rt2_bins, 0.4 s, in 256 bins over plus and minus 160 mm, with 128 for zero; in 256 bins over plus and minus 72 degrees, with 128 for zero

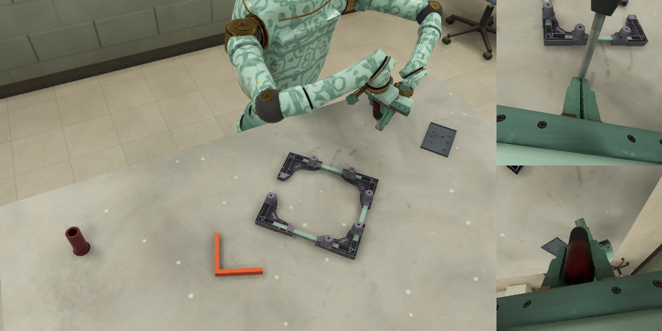R 512 -43 247, -8 43 -90, -100 -2 7, 32. L 498 36 101, 14 -78 -61, -98 -18 0, 2. Base. Camera 1024 -966 1086, -51 42 -75, 63 78 0

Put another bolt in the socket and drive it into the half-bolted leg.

0 128 128 128 128 128 128 255 128 128 127 128 128 128 159 128 128 128
